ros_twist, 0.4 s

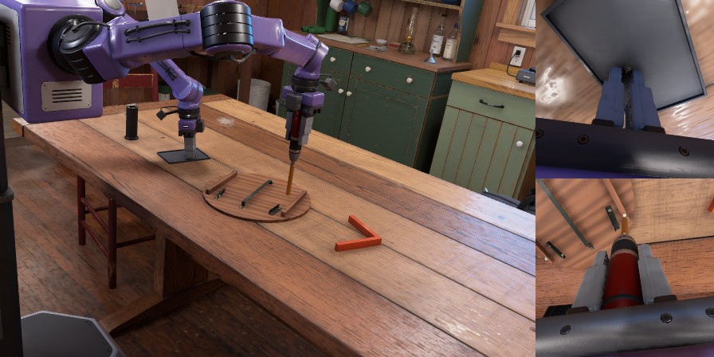R 539 -384 227, 0 0 -100, 16 -99 0, 31. L 534 81 16, 7 -7 -99, 71 70 0, 10. Base. Camera -372 -1288 639, 62 68 -38, 76 -63 12

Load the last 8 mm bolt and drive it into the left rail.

right_twist: {linear: {x: 0.000, y: 0.000, z: 0.000}, angular: {x: 0.00, y: 0.00, z: 0.00}}
right_gripper: {position: 0.000}
left_twist: {linear: {x: 0.001, y: -0.001, z: 0.000}, angular: {x: 0.00, y: 0.00, z: 0.00}}
left_gripper: {position: 0.010}
cmd_vel: {linear: {x: 0.000, y: 0.000}, angular: {z: 0.000}}
